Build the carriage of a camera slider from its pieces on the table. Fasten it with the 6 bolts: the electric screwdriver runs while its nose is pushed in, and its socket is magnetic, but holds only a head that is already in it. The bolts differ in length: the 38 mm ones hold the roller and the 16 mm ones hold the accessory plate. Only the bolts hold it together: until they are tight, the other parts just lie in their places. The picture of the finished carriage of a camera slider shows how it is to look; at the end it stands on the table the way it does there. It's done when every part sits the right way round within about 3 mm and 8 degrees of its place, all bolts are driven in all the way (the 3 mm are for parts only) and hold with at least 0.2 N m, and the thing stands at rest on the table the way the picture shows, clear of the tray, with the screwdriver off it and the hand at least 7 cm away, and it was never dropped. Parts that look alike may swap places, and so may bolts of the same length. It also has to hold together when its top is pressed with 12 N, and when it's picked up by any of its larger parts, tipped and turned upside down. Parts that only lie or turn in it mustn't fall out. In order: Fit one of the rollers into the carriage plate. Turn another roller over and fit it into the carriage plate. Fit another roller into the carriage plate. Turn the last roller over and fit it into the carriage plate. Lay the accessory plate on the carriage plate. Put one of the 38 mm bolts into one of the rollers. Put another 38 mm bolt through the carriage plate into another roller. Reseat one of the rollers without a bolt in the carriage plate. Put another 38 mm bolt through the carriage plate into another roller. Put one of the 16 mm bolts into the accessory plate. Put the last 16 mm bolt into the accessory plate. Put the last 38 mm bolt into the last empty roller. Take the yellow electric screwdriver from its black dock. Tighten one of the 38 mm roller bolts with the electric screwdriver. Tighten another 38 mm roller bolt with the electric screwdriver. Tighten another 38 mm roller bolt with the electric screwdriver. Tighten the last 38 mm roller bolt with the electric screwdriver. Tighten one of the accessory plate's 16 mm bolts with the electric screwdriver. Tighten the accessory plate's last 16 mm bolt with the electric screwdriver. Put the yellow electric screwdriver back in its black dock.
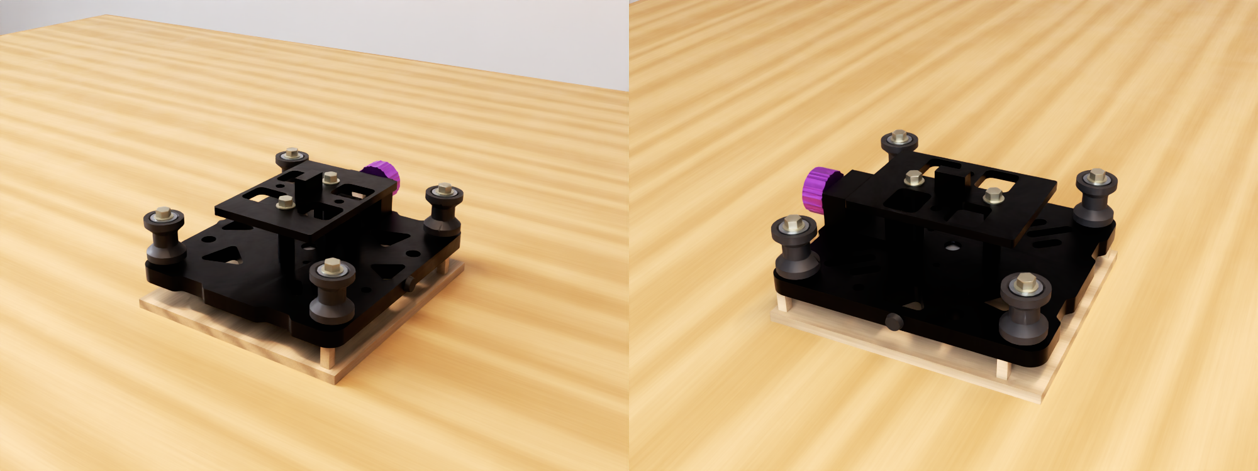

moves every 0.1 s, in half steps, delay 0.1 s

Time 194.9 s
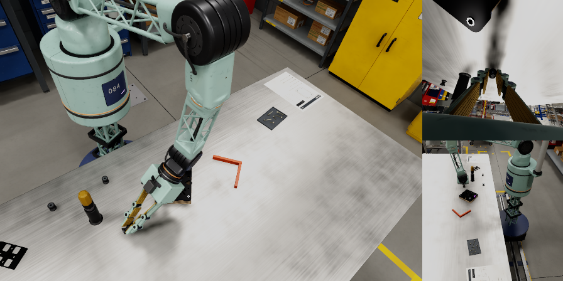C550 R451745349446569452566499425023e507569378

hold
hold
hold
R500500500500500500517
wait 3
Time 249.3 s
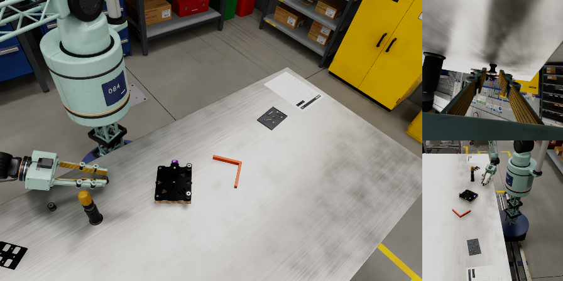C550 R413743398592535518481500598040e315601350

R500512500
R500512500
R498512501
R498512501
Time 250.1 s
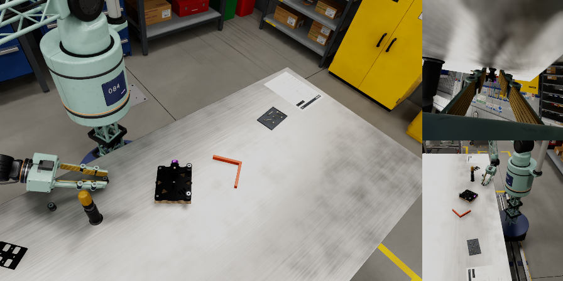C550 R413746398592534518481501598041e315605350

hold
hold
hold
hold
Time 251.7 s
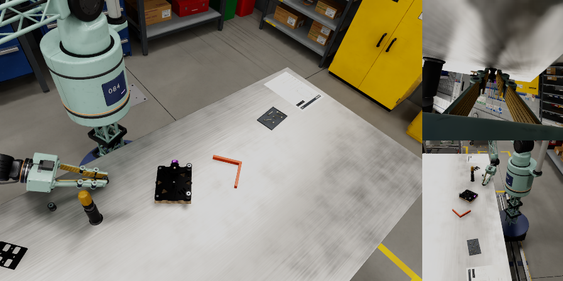C550 R413746398592535518481500598023e316604350

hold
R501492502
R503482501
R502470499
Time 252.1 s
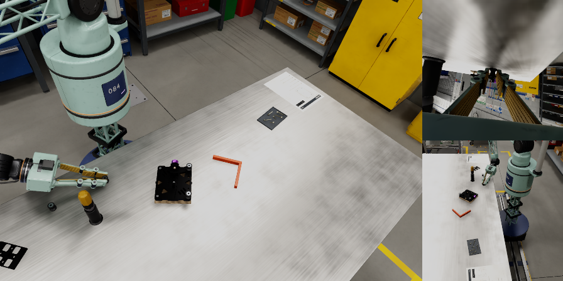C550 R413745398592535517481500598023e315604350

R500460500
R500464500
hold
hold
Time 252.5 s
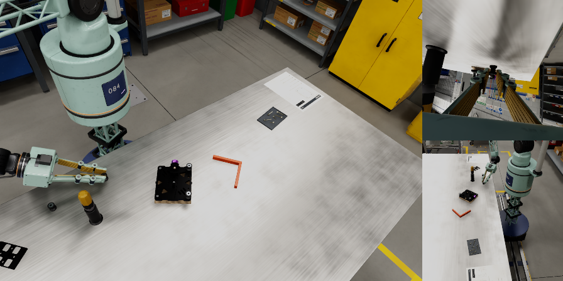C550 R414738398592536517481500598024e316596350

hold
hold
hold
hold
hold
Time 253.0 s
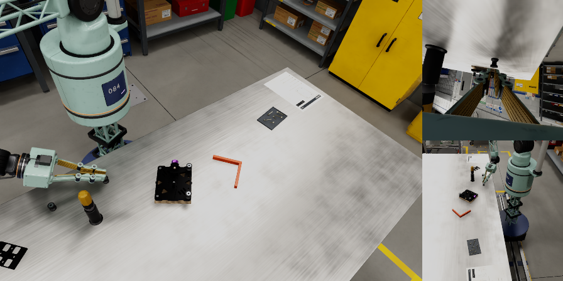C550 R414738398592535518481500598011e316596350

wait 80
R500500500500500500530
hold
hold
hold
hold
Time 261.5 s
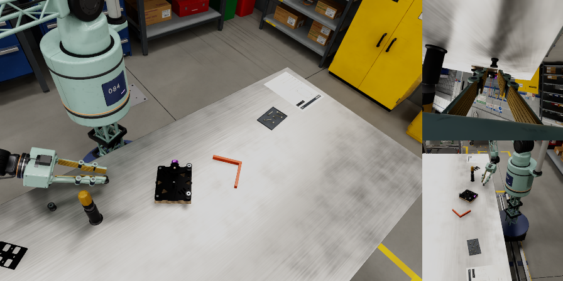C550 R414738398592535518481500598040e316596350

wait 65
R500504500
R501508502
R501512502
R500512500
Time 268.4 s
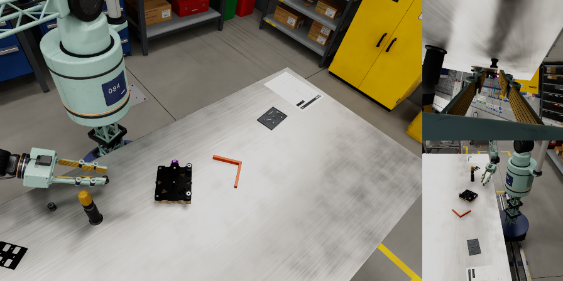C550 R414739398592535518481500598041e316597350

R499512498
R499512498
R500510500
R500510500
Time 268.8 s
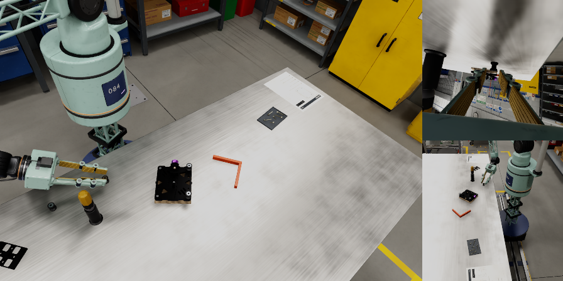C550 R414741398592535518481500598041e316600350

R500510500
R500512500
R500512500
R500512500
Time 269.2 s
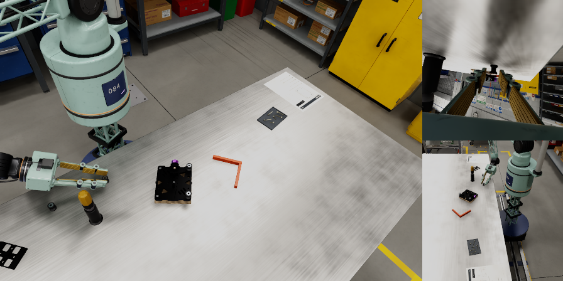C550 R414743398592535518481500598041e316602350

R500510500
R501510502
R501512502
R500512500
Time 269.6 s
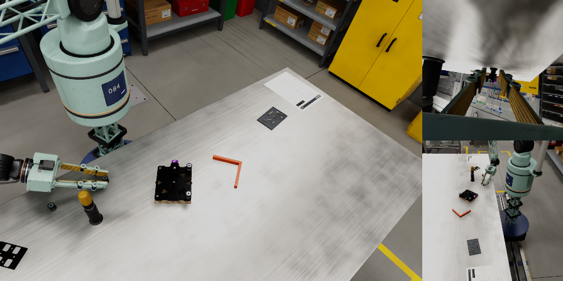C550 R414746398592535518481500598041e316604350

R500500500
hold
hold
hold
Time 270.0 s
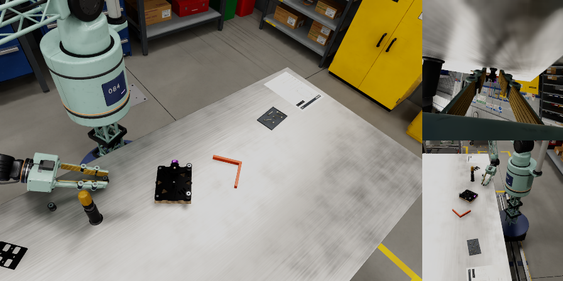C550 R414746398592535517481500598041e315605350

hold
hold
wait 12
R499500498500500500470
hold
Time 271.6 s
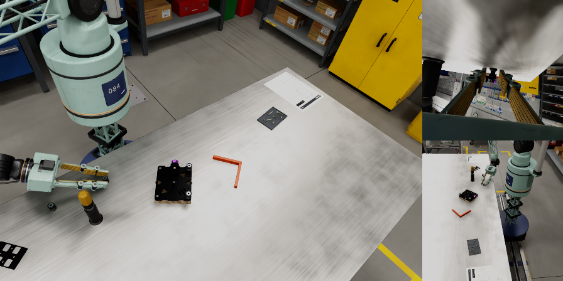C550 R414746398592535518481500598041e316604350

hold
hold
hold
R501492502
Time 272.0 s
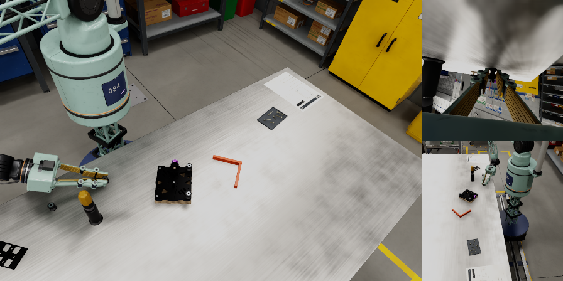C550 R414746398592535518481500598023e316604350

R501482502
R499470503
R499458503500500500500
R498462501
